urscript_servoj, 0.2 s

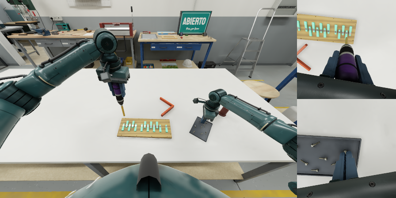R joints 50 48 -59 78 65 -84 135, 504 -343 15, 0 0 -100, 94 -35 0, 2. L joints 81 31 -64 97 84 -112 54, 469 134 267, 2 0 -100, 16 99 1, 32. Torso joints 379. Base. Head 0 42. Camera 113 0 554, 74 0 -67, 0 -100 0
servoj([0.8780, 0.8405, -1.0314, 1.3634, 1.1415, -1.4676, 2.3539]) # right
rq_move(251) # right
servoj([1.4215, 0.5435, -1.1129, 1.6989, 1.4729, -1.9570, 0.9365]) # left
rq_move(180) # left
set_torso([0.379])
set_base([0.000, 0.000, 0.0000])
set_head([0.0026, 0.7326])

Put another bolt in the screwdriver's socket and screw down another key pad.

servoj([0.8824, 0.8439, -1.0298, 1.3716, 1.1430, -1.4766, 2.3582]) # right
rq_move(255) # right
servoj([1.4325, 0.5468, -1.1249, 1.7033, 1.4842, -1.9495, 0.9391]) # left
rq_move(255) # left
